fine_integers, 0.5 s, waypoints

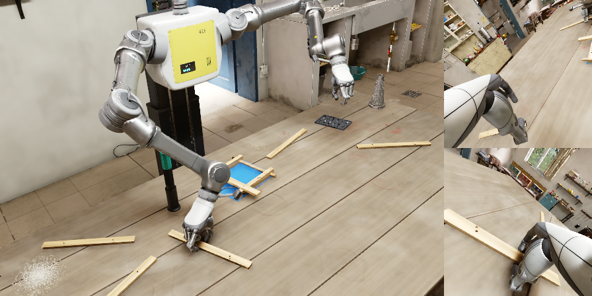R 650 -387 3, 2 -6 -100, 27 -96 6, 20, tips 16 25 121, 17 76 123, 7 47 81, -11 43 71. L 541 404 202, 0 0 -100, -91 42 0, 23, tips 15 -24 122, 17 -78 124, 7 -47 80, -11 -44 71. Base. Camera 1450 -844 876, -71 50 -50, 61 79 -7
65042,-38677,299,30544,4161,139,2016,1565,2534,12093,1723,7647,12345,699,4691,8058,-1054,4318,7135,54053,40361,20243,16884,-26487,72,2262,1530,-2380,12205,1698,-7785,12361,714,-4737,8021,-1073,-4382,7094,0,0,0

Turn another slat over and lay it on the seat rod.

65049,-38684,-18,30522,4144,109,1084,1632,2988,12199,1845,6824,12354,700,4692,8067,-1054,4320,7185,54108,40334,20236,16884,-26488,57,2279,1576,-2428,12190,1700,-7790,12357,715,-4738,8031,-1073,-4382,7103,-1,-5,1
